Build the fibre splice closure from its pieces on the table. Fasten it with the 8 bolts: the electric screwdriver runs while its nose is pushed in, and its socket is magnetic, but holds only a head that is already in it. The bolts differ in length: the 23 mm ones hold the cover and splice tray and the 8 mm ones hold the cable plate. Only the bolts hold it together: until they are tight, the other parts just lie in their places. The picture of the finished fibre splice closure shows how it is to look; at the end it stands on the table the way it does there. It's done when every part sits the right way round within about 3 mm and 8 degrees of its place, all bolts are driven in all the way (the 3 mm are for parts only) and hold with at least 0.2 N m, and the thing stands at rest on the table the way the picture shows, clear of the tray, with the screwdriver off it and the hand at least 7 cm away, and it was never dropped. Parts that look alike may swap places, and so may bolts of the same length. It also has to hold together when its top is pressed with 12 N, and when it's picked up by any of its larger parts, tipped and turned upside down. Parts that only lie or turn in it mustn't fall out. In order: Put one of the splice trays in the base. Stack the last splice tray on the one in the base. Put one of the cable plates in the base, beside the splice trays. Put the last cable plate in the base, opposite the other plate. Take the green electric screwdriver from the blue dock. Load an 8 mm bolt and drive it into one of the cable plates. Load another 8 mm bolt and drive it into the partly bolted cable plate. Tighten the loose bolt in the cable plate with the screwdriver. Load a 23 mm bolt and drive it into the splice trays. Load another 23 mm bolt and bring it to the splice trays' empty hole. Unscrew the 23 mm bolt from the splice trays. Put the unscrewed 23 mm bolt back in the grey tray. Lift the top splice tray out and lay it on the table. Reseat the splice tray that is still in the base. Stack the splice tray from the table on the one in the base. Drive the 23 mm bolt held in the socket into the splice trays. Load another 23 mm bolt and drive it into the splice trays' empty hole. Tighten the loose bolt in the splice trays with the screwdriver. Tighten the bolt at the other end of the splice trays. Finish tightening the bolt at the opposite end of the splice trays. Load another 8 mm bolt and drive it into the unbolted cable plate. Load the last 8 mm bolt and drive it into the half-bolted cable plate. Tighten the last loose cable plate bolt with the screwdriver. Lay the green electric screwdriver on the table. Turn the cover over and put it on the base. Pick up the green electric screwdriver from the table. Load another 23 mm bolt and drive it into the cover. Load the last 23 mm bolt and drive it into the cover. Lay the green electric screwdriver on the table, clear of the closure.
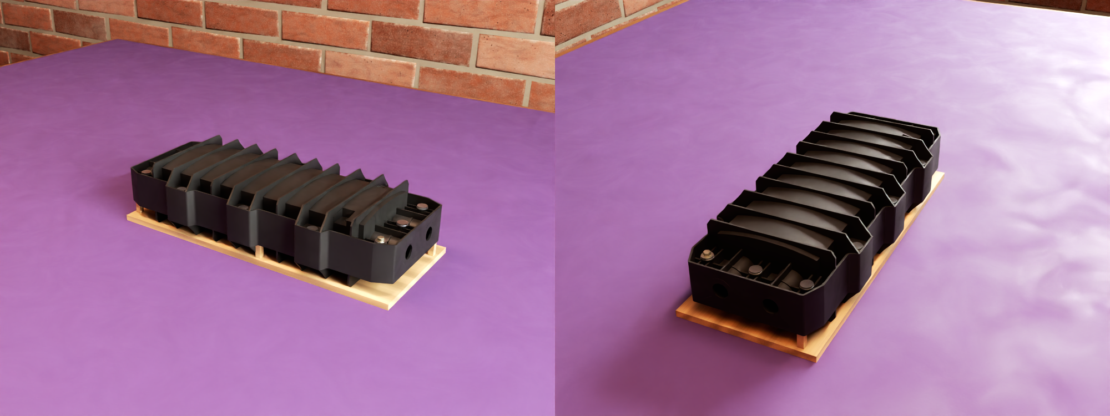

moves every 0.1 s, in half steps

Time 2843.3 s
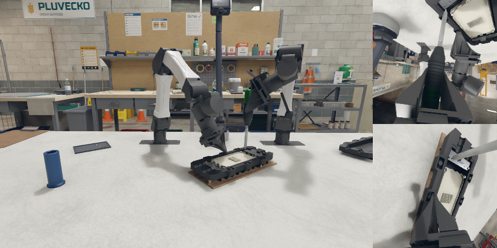C513 R540561428550586488582448476002 L559527438421555528466500406035

hold
hold
hold
hold
hold
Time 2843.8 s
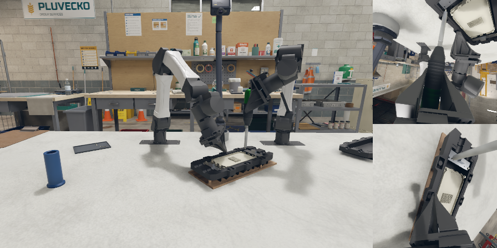C513 R540561428550586488582448476002 L559527438421555528466500406035

hold
hold
hold
hold
hold
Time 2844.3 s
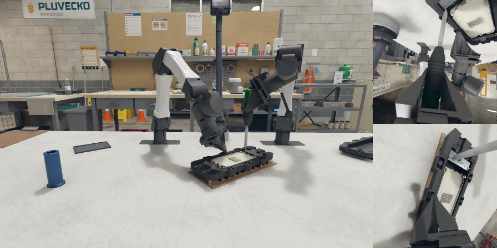C513 R540561428550586488582448476002 L559527438421555528466500406035

hold
hold
hold
hold
hold
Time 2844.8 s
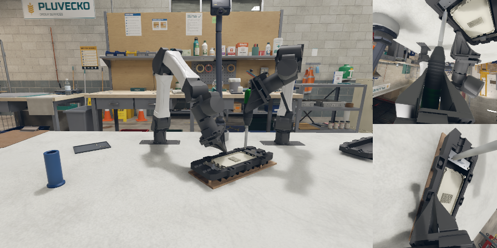C513 R540561428550586488582448476002 L559527438421555528466500406035

hold
hold
hold
hold
hold
